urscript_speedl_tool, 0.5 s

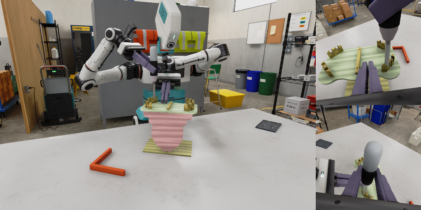R -11 82 851, 73 56 -39, -48 0 -88, 32. L 28 214 844, -12 49 -86, -99 0 14, 4. Base. Camera 409, 0 27 96, 100 0 0

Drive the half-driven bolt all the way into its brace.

speedl(in_tool([0.034, 0.000, -0.025, 0.00, 0.00, 0.00]), a=5) # right
rq_move(255) # right
speedl(in_tool([0.000, 0.000, 0.000, 0.00, 0.00, 0.00]), a=5) # left
rq_move(241) # left
set_base([0.000, 0.000, 0.000])
